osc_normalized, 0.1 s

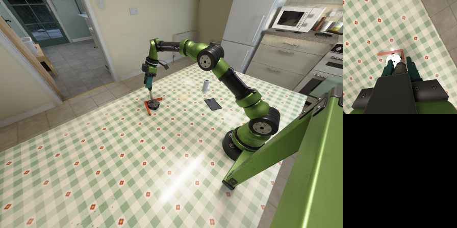R 597 124 160, 13 33 -94, 93 -37 0, 36. Camera 38 445 547, 50 -47 -73, -69 -73 0

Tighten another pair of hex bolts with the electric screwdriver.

[0.000, 0.000, 0.000, 0.000, 0.000, 0.000, 0.44]
